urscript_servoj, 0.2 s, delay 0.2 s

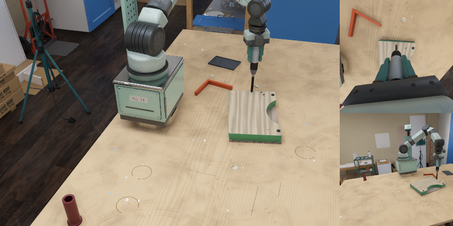R joints -81 54 -67 110 59 60 51, 374 231 977, 1 0 -100, 90 44 1, 32. Camera 557 -1236 1749, -30 76 -58, 94 34 -5
servoj([-1.4112, 0.9419, -1.1704, 1.9152, 1.0309, 1.0514, 0.8859])
rq_move(169)

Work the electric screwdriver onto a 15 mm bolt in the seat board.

servoj([-1.4232, 0.9465, -1.1631, 1.9153, 1.0372, 1.0451, 0.8981])
rq_move(255)
